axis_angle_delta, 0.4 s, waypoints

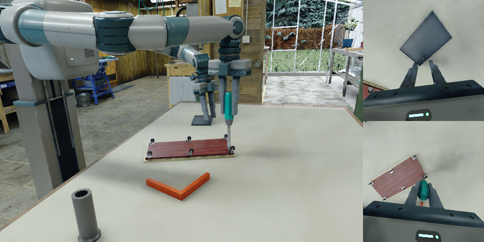R 750 -70 922, 0 0 -100, 96 -28 0, 28. L 608 250 798, 15 -8 -99, 45 90 0, 40. Base. Camera 882 -897 1156, -33 89 -30, 94 33 -5

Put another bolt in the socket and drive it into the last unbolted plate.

right position: 0.0 0.0 -0.1; rotation: -0.04 0.98 0.20 0.1; gripper: 0.0
left position: -0.9 0.6 -0.6; rotation: -0.46 -0.89 0.00 7.3; gripper: 1.1
base: 0.0 0.0 0.0
